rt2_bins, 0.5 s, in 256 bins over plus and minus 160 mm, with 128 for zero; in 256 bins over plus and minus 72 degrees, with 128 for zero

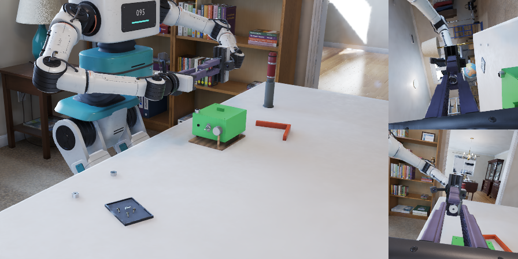R 400 -14 230, 0 100 0, 100 0 0, 30. L 400 14 230, 0 -100 0, 0 0 -100, 17. Camera 1226 -1449 615, -47 81 -34, 86 51 3

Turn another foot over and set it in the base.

0 128 96 125 128 128 128 196 131 137 110 167 128 128 255
